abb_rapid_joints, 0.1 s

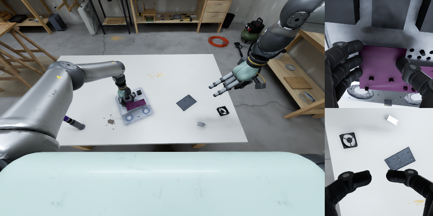R joints 135 57 -129 117 -80 20 43, 459 -336 357, 0 0 -100, -18 98 0, 18, tips 0 -19 129, 23 99 132, 0 17 130, -23 103 129. L joints 80 20 -125 49 -61 23 -119, 593 271 36, -17 -1 -99, 43 -90 -6, 47, tips 0 34 144, 23 -31 146, 0 -31 146, -23 -31 146. Torso joints 815. Base. Head 0 60. Camera 123 -1 764, 50 0 -87, 0 -100 0
T_ROB_R: MoveAbsJ [134.6,57.3,-129.3,117.4,-79.6,19.5,43.3], vmax, fine, tool0;
T_ROB_R: g_MoveTo 18.2;
T_ROB_R: Set_thumb [0.0,-18.7,128.9];
T_ROB_R: Set_index [23.0,99.2,132.2];
T_ROB_R: Set_middle [0.0,17.2,130.3];
T_ROB_R: Set_ring [-23.0,102.6,129.2];
T_ROB_L: MoveAbsJ [80.1,19.7,-125.2,49.1,-60.9,22.5,-118.8], vmax, fine, tool0;
T_ROB_L: g_MoveTo 47.0;
T_ROB_L: Set_thumb [0.0,33.8,144.3];
T_ROB_L: Set_index [23.0,-30.5,146.0];
T_ROB_L: Set_middle [0.0,-31.0,146.2];
T_ROB_L: Set_ring [-23.0,-31.1,146.4];
Set_torso [814.8];
Set_base [0.0,0.0,0.0];
Set_head [-0.1,60.1];

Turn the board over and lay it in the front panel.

T_ROB_R: MoveAbsJ [134.7,57.4,-129.3,117.4,-79.6,19.5,43.4], vmax, fine, tool0;
T_ROB_R: Set_thumb [0.0,-19.0,128.9];
T_ROB_R: Set_index [23.0,102.7,128.9];
T_ROB_R: Set_middle [0.0,18.1,130.3];
T_ROB_R: Set_ring [-23.0,102.5,129.3];
T_ROB_L: MoveAbsJ [80.0,19.5,-125.3,48.8,-60.9,22.7,-118.9], vmax, fine, tool0;
T_ROB_L: g_MoveTo 32.2;
T_ROB_L: Set_thumb [0.0,22.9,142.2];
T_ROB_L: Set_index [23.0,-25.5,145.1];
T_ROB_L: Set_middle [0.0,-25.9,145.2];
T_ROB_L: Set_ring [-23.0,-26.0,145.3];
Set_base [-0.1,0.0,0.0];
